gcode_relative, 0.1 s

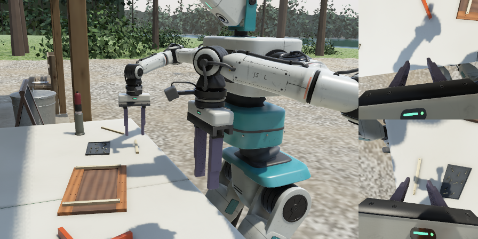R 325 -383 830, 0 1 -100, 98 -18 0, 56. L 340 330 937, 0 0 -100, 0 -100 0, 56. Base. Camera 656 947 1257, -36 -90 -26, -93 37 2

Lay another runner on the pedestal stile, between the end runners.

G4 P0
